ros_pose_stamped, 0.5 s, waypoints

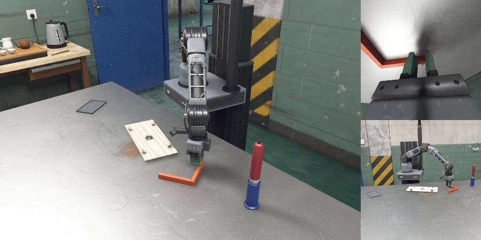R 327 497 792, 0 -1 -100, -72 -69 0, 20. Base. Camera 825 1337 1477, -40 -79 -47, -89 46 -2
pose: {position: {x: 0.3269, y: 0.4970, z: 0.7923}, orientation: {x: 0.919, y: -0.393, z: 0.003, w: 0.004}}
gripper: {position: 0.0203}
base: {forward: 0.0000, left: 0.0000, turn_left: 0.000}

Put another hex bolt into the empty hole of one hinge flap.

pose: {position: {x: 0.3258, y: 0.4963, z: 0.8004}, orientation: {x: 0.919, y: -0.393, z: 0.004, w: 0.005}}
